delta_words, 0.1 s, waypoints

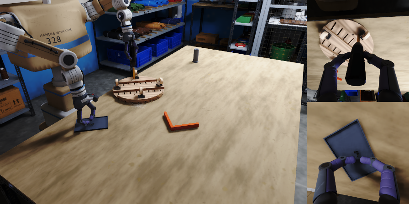R -294 588 803, 17 98 -5, -32 0 -95, 9, tips 0 -13 130, 0 12 131. L -125 432 1254, 16 98 -14, 54 3 84, 26, tips 0 20 144, 0 -22 146. Base. Camera 606, 0 51 86, 100 0 0

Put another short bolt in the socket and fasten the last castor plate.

R right 1 down 4 tipaway 0 close 1t500500500i500500500 L right 1 down 3 away 1 tipaway 0 close 14t500470485i500545473 B500500500
